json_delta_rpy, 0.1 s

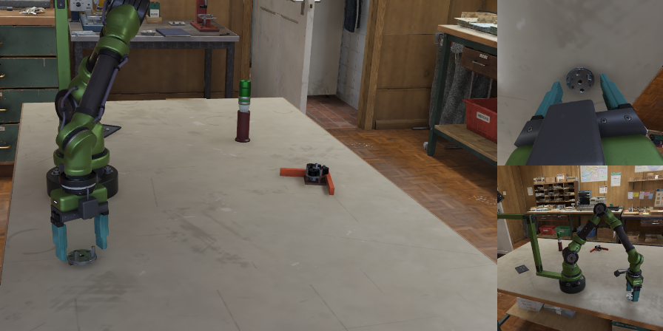R -19 -364 30, 0 0 -100, -91 -41 0, 74. Camera -49 -1558 633, 27 90 -34, 96 -27 5

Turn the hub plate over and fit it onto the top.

{"arm": {"position": {"x": 0.8, "y": 0.2, "z": -2.1}, "rotation": {"roll": 0.0, "pitch": 0.0, "yaw": 0.3}}}
